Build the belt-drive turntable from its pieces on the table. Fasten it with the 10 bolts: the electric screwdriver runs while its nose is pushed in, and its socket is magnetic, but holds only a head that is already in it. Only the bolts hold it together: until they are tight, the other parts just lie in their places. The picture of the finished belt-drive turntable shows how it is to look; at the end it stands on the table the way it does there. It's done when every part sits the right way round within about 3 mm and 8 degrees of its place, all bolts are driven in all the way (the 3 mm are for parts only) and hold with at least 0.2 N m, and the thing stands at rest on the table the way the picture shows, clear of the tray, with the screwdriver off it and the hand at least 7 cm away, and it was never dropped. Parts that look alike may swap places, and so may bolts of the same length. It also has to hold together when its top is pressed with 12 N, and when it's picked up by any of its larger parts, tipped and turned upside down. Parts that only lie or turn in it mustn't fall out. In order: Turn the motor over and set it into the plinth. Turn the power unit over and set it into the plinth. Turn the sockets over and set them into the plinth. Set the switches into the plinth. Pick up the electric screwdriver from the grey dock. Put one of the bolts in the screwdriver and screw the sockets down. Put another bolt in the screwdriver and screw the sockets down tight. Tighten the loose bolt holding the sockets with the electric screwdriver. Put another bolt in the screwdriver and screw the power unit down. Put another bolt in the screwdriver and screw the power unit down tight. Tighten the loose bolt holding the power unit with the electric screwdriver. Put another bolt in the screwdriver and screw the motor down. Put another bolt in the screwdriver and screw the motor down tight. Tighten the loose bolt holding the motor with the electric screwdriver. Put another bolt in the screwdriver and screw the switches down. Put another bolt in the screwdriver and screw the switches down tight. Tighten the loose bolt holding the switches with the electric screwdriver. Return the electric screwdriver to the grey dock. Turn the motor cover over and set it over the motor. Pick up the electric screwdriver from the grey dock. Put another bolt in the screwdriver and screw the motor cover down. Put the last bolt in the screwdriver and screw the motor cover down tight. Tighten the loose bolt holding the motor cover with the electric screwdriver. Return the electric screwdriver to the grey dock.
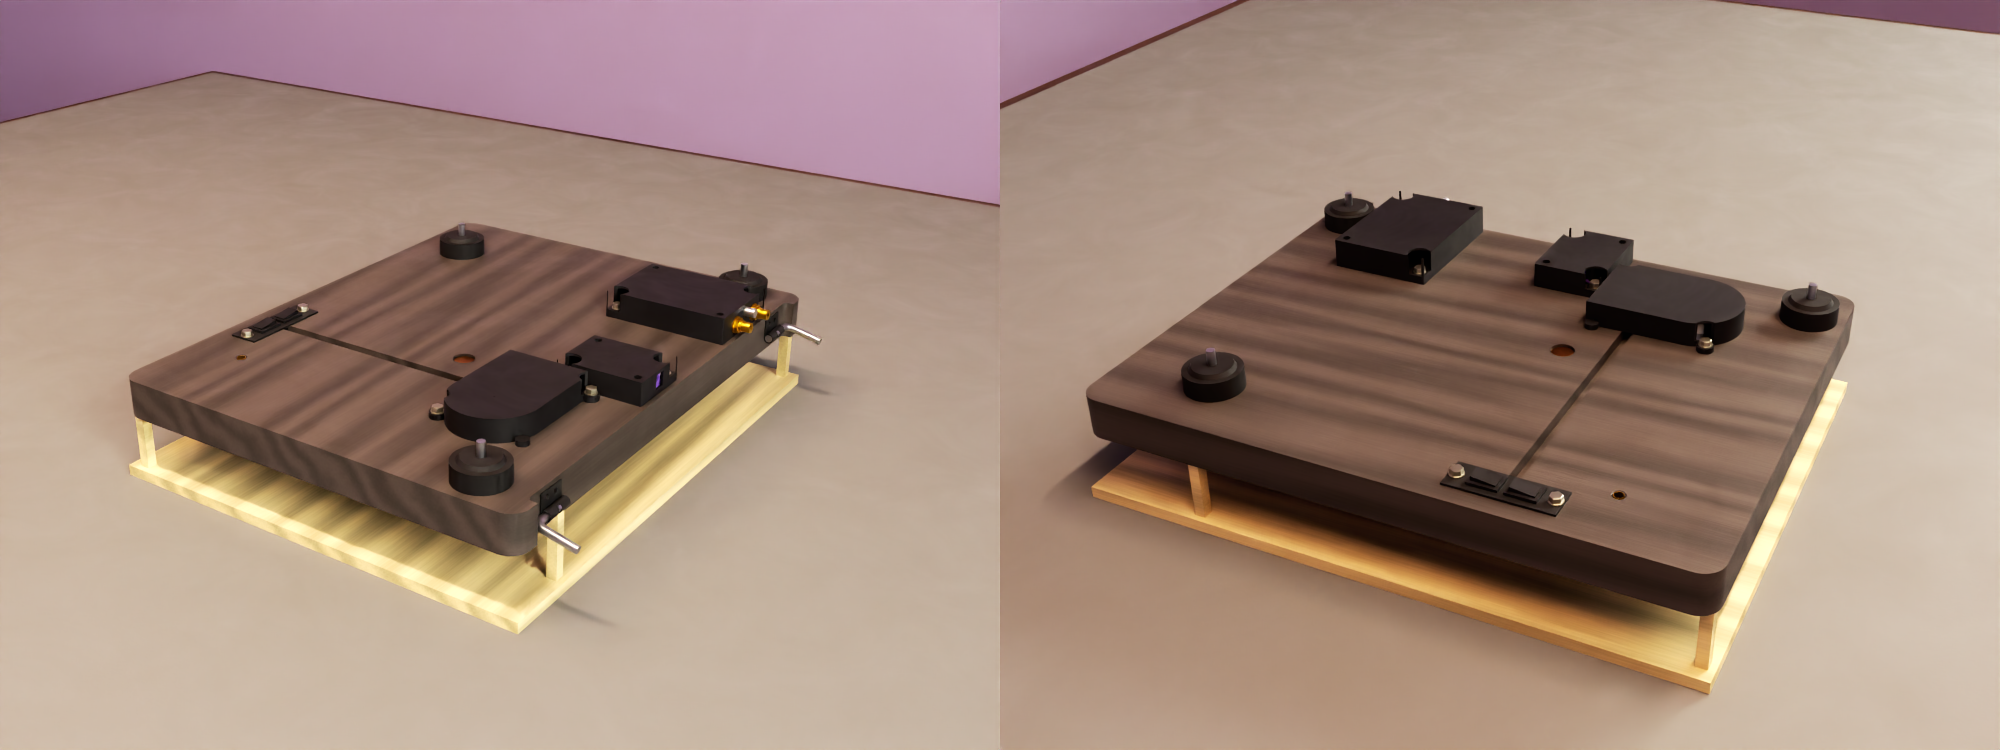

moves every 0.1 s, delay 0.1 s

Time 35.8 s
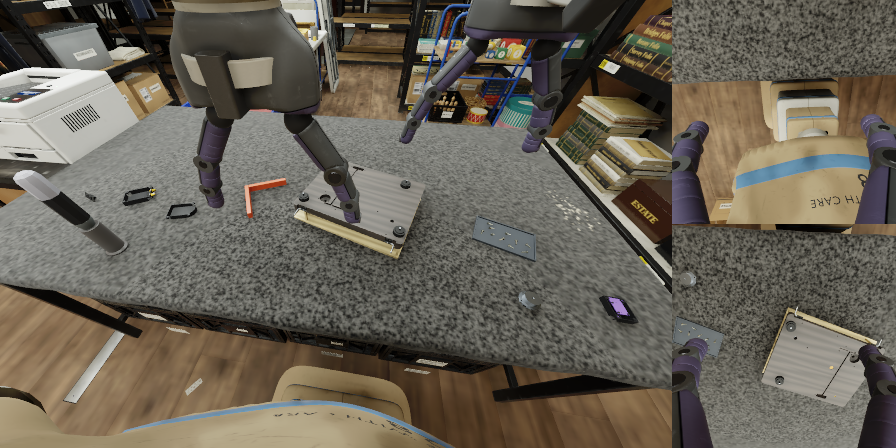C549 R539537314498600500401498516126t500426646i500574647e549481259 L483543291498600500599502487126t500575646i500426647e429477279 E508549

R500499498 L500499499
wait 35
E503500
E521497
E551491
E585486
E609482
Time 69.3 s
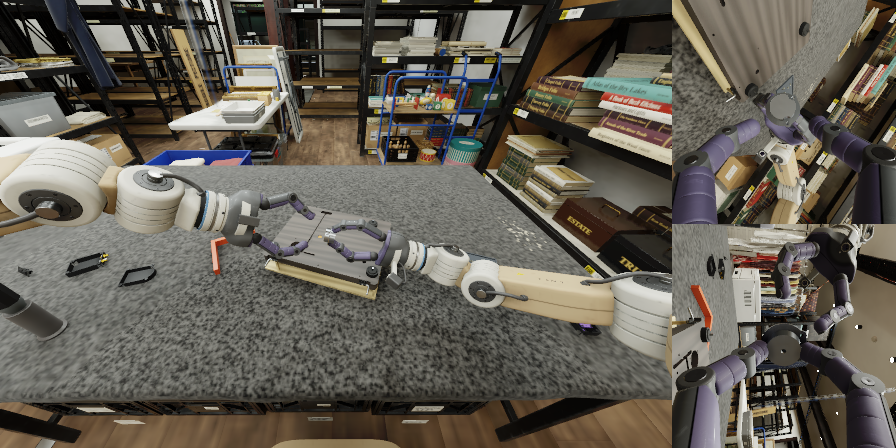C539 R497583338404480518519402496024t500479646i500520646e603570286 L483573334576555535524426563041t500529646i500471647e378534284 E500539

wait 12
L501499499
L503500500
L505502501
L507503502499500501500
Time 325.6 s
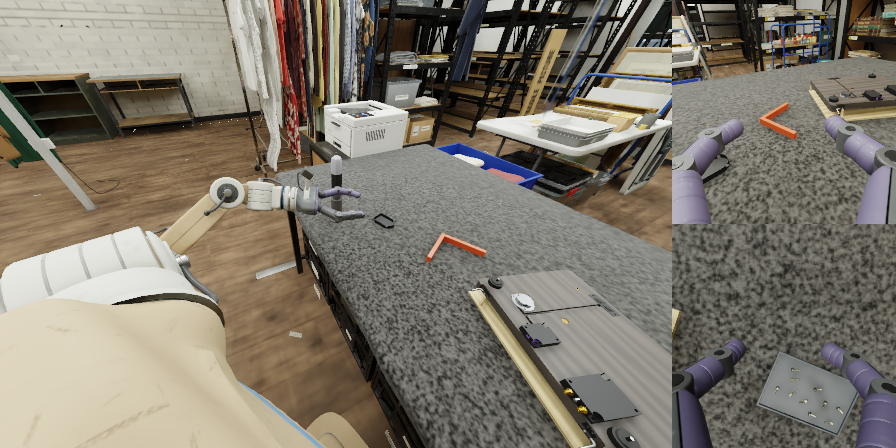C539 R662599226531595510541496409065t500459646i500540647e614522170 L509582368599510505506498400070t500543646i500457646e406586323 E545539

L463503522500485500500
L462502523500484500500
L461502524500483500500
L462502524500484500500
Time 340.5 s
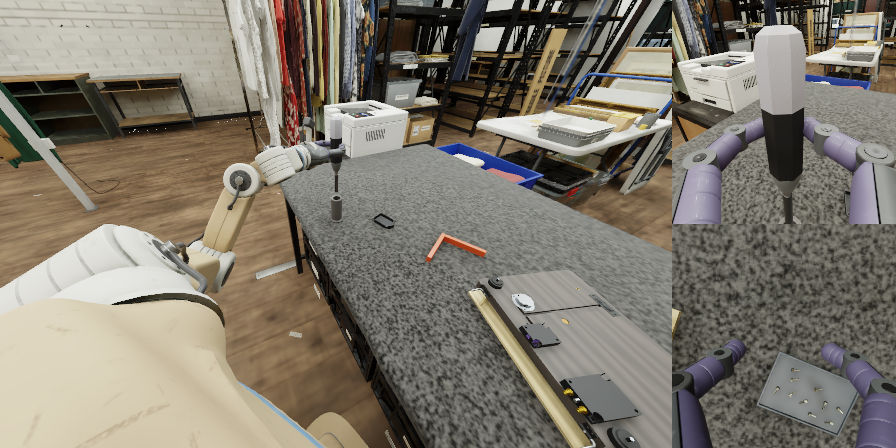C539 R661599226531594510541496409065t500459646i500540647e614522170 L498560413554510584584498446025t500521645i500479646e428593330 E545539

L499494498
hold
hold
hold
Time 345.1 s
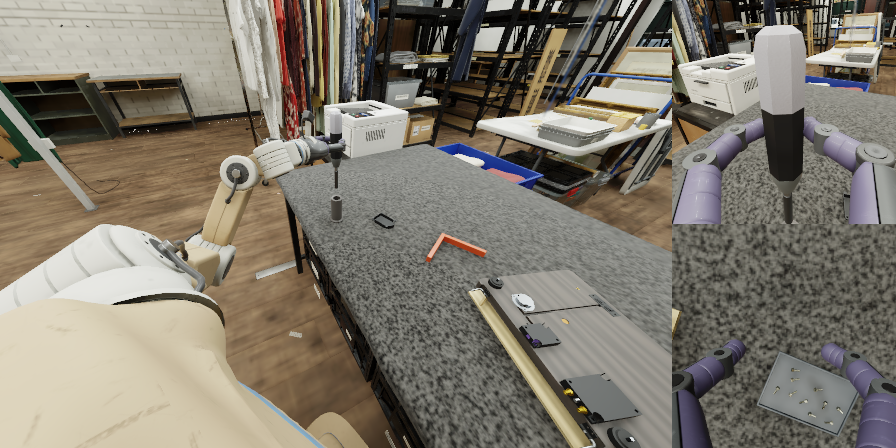C539 R661599226531595510541496409066t500458646i500541647e614522170 L498558413554510583584498446025t500521645i500479646e428592332 E545539

Rt500473500i500528500
Rt500477498i500524498
hold
hold
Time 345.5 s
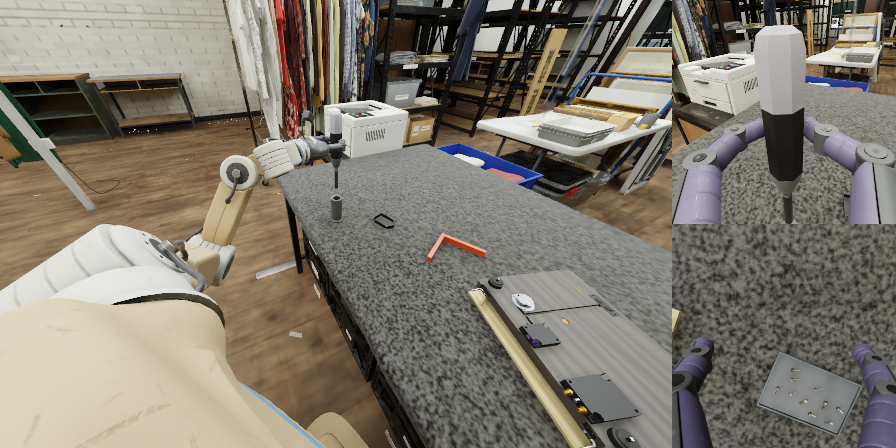C539 R661599226531595510541496409121t500431647i500568648e614522170 L498558413554510583584498446025t500521645i500479646e428592332 E545539

Rt500499499
hold
hold
E499500
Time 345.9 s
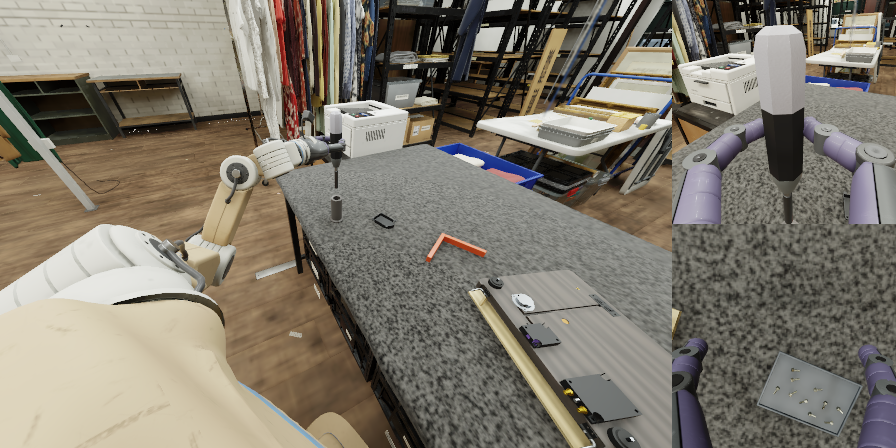C539 R661599226531595510541496409126t500426646i500574647e614522170 L498558413554510583584498446025t500521645i500479646e428592332 E545539

E487501
E463504
E431507
E399509
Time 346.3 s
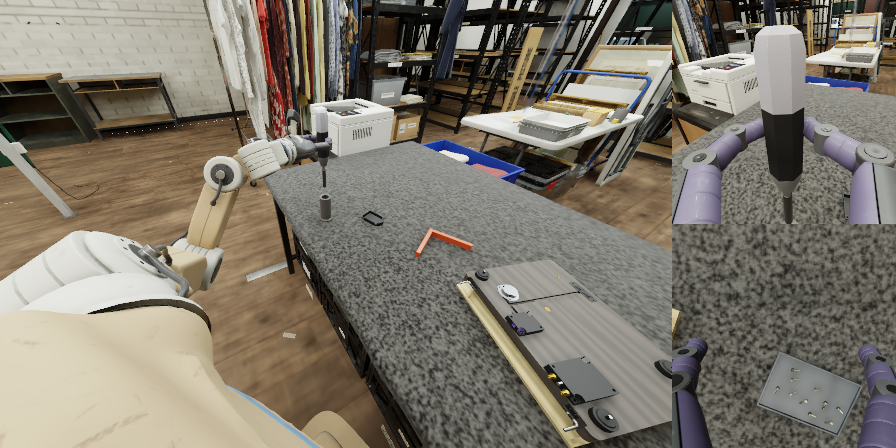C539 R661599234531595512546496411126t500426646i500574647e617522176 L489558413550510586587498450025t500521645i500479646e423591328 E542539

E374511
E358513
E350514
E353514
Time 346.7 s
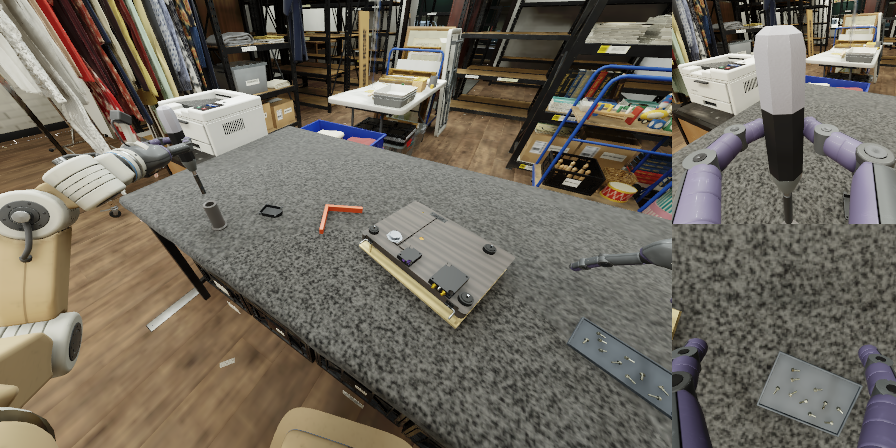C542 R632598325519595527587496451126t500426646i500574647e626521252 L389556379494510599600498506025t500521645i500479646e381590272 E509542

E368512
E391510
E422507
hold
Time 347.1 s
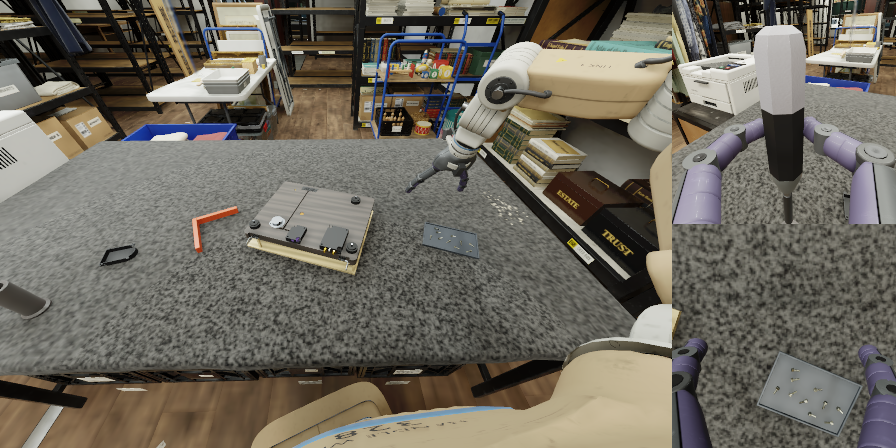C545 R560597383502595533600496505126t500426646i500574647e594520318 L326555300442510581581498558025t500521645i500479646e376589205 E476545

hold
hold
hold
hold
hold
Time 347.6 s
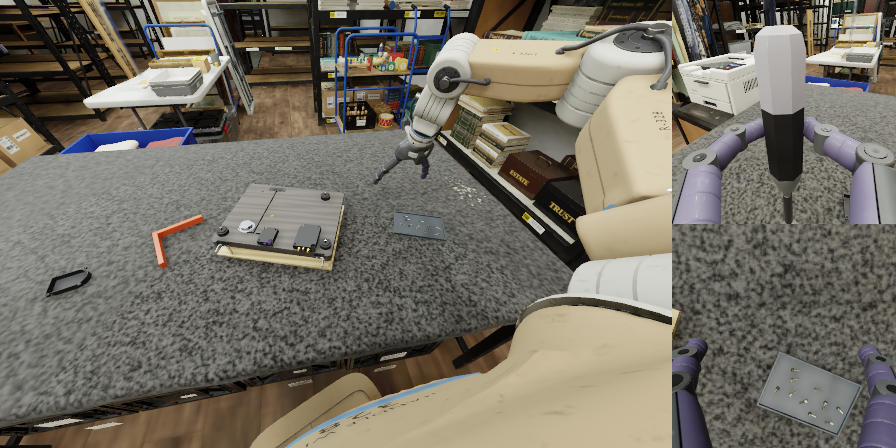C546 R544597389499595533599496515126t500426646i500574647e585520328 L319555282434510575575498566025t500521645i500479646e379589193 E471546

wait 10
R502499499500504501500t500512500i500489499
R503500498499510503500t500513500
R504501497498519506500t500511500i500490499 Li500544473
R505503496497528509500t500507500i500489500
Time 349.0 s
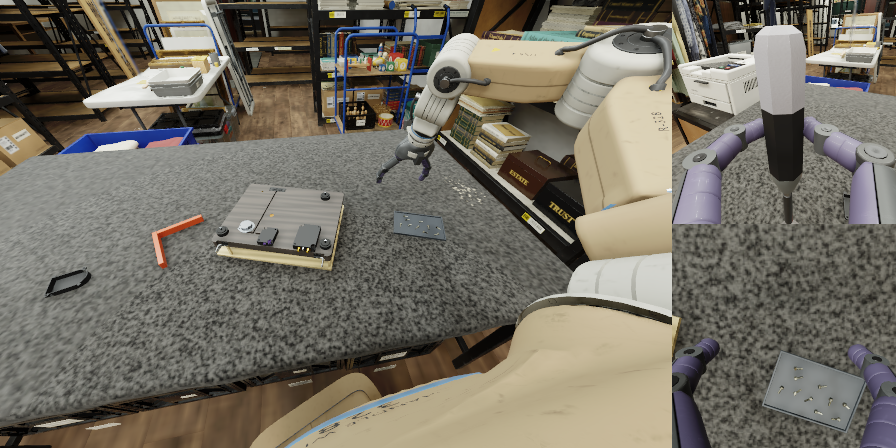C546 R545597389499595532600499504109t500437646i500563647e585520328 L319555282434510575575498566025t500521645i500479646e379589193 E471546

R506504495495536511500t500505500i500487500
R508504495495541512500t500505500i500488500
R509504494495546512500t500506500i500488498e499502501
R508505494495546512500t500507500i500488493
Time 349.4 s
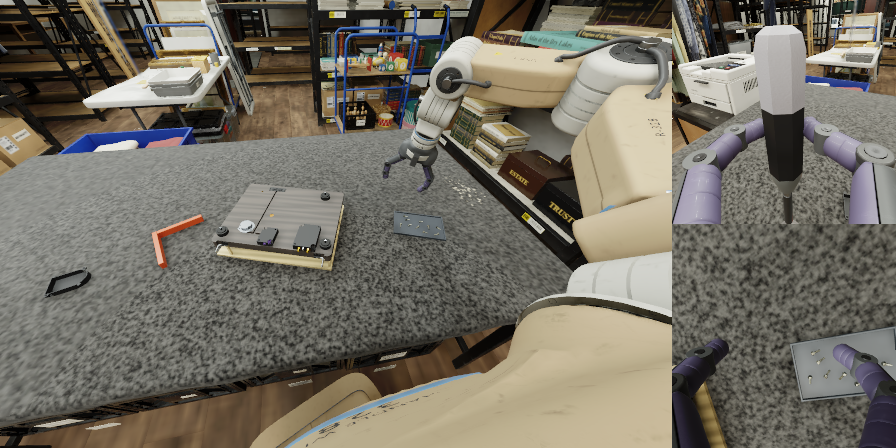C546 R547599388499596527589513457090t500444646i500551646e586523328 L319555282434510575575498566025t500521645i500479646e379589193 E471546

R508505494495546512500t500508500i500487488e499502501
R508505494494546511500t500508499i500488487e499499500
R508504494494547511500t500508495i500489491
R508505494495547510500t500508492i500490496
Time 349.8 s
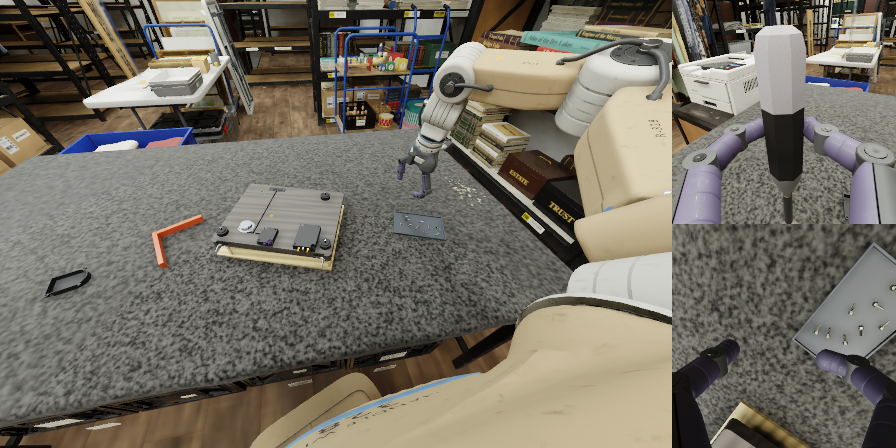C546 R552602385498598519528519406060t500455646i500532633e587524328 L319555282434510575575498566025t500521645i500479646e379589193 E471546

R508505494495546509500t500509489i500491498e500501500 L501498499
R508505493495547509500t500511488i500487499
R507504493495546508500t500510492i500488500
R508505493494547508500t500507496i500490500e500502501
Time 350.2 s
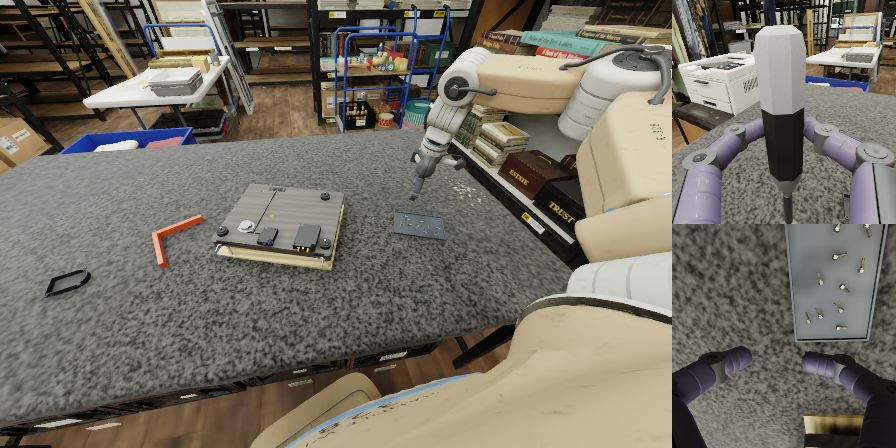C546 R556604382495599514457511410034t500468632i500519631e589525328 L319555282434510575575498566025t500521645i500479646e379589193 E471546

R508505493494548507500t500505499i500495500
R508505493495548507500t500505500i500497500
R508505493495547506500t500510500e502504499
R508505493495548506500t500504500i500497499e501500499
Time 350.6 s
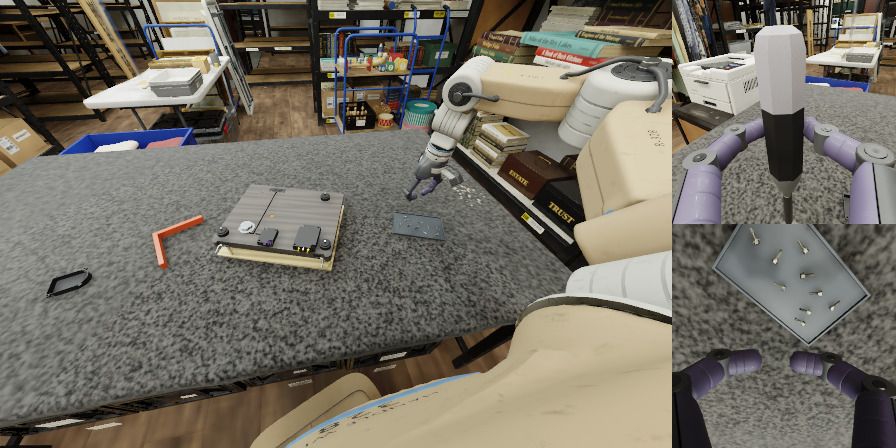C546 R559608378493599510408497461019t500476630i500512631e591528327 L319556282434510575575498566025t500521645i500479646e380589193 E471546

R507504493495547505500t500508496i500488493
R507504493494547505500t500513493i500480486
R507505493494547504500t500516491i500478484e501504500
R507504493494547504500t500511495i500489493
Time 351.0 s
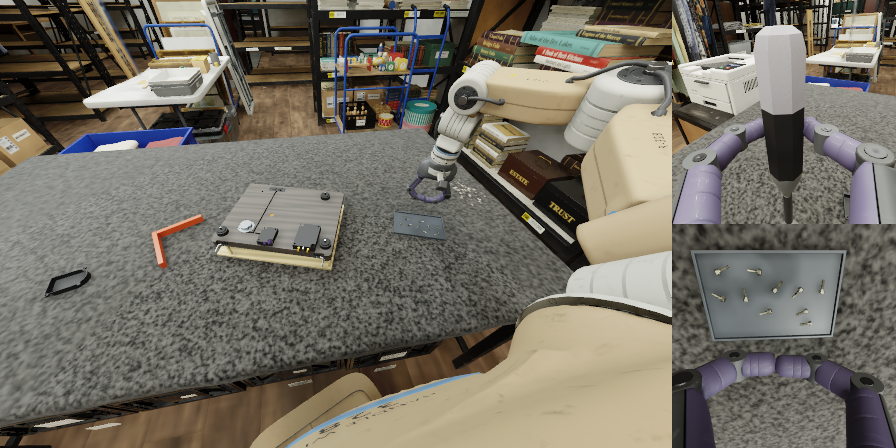C546 R562610375491599507406489532000t500487626i500500624e593528326 L319555282434510575575498566025t500521645i500479646e379589193 E471546

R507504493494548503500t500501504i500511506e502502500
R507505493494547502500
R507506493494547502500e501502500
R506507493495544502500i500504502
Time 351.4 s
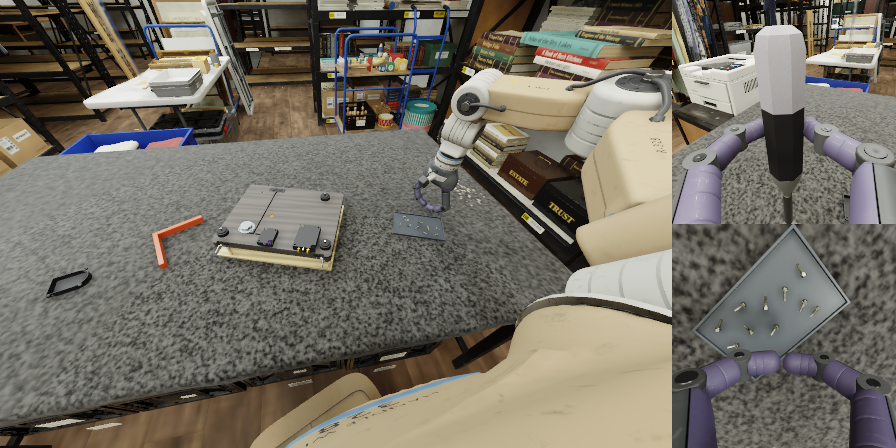C546 R564614371492600504453492588003t500489629i500509629e594531326 L319556282434510575575498566025t500521645i500479646e379589193 E471546

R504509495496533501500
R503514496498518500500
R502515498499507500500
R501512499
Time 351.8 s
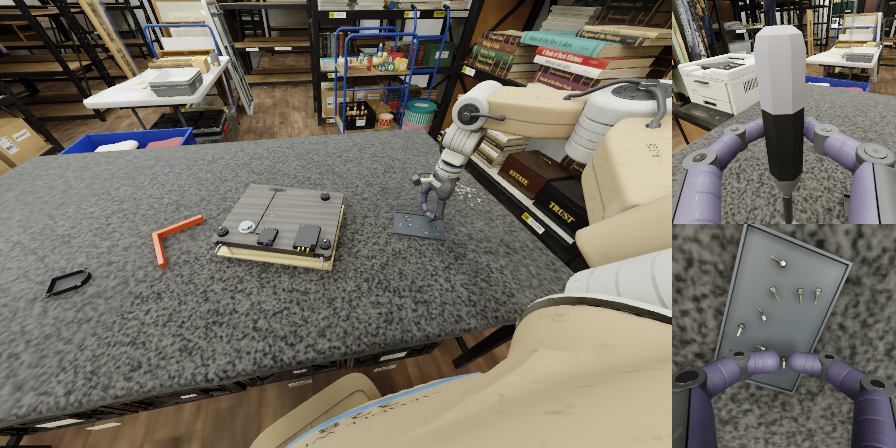C546 R565618370492600503491496600006t500489630i500511630e595533326 L319555282434510575575498566025t500521645i500479646e379589193 E471546

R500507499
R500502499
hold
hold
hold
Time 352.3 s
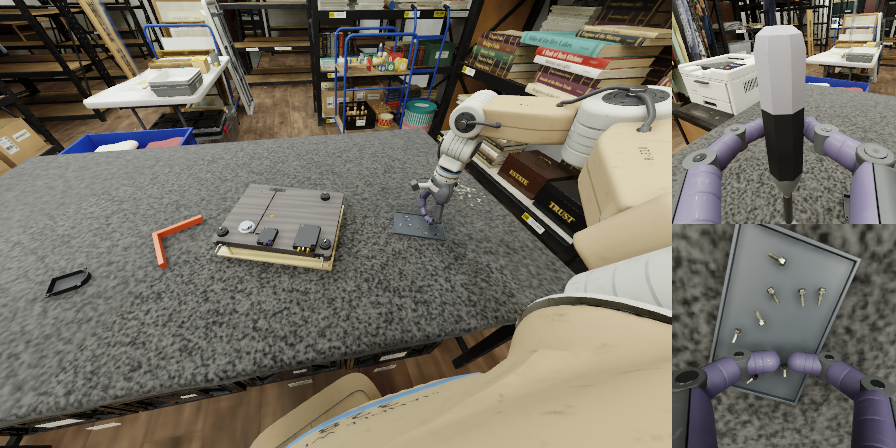C546 R565622370492600502493497600006t500489630i500511630e595535326 L319555282434510575575498566025t500521645i500479646e379589193 E471546

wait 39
R501498499
R507495495500503500500
R514490489500506500500
R521486484501508500500e521496485
R525485481500510500500
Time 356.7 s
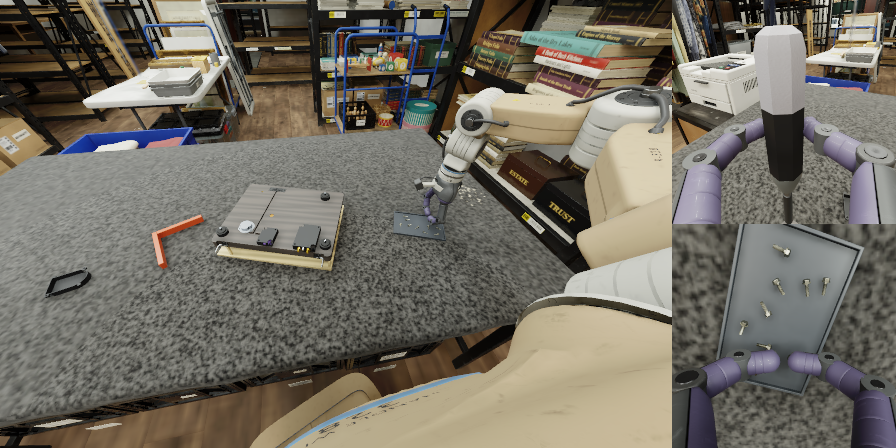C546 R567620368492600503497497600006t500489630i500511630e599534324 L319555282434510575575498566025t500521645i500479646e379589193 E471546

R519495486500508500500
R511508492500505500500
R504513497
R501511499
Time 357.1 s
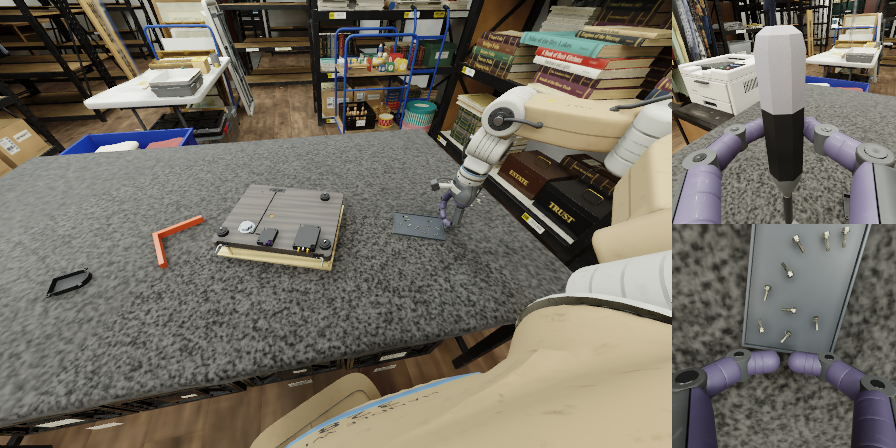C546 R575619362492600505508496600006t500489630i500511630e607536318 L319556282434510575575498566025t500521645i500479646e379590193 E471546

R500505499
R501501498
hold
hold
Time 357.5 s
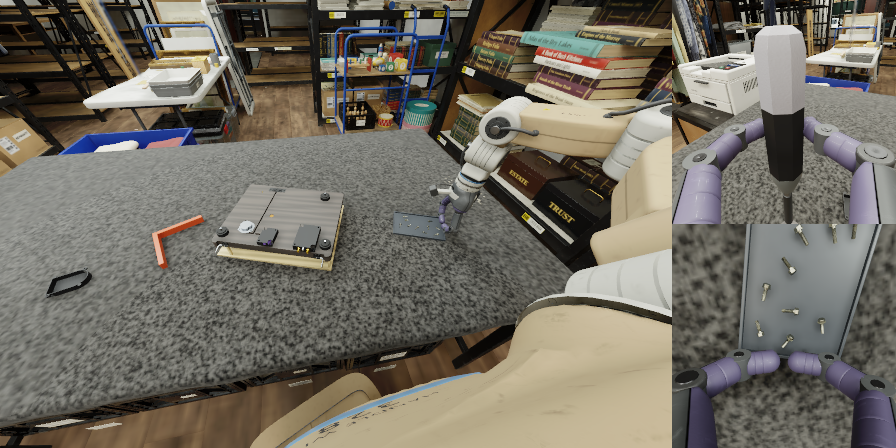C546 R575622362492600504509496600006t500489630i500511630e607537318 L319556282434510575575498566025t500521645i500479646e379590193 E471546

hold
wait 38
R499503500500501500500
R498508501500503500500
R499510501500503500500
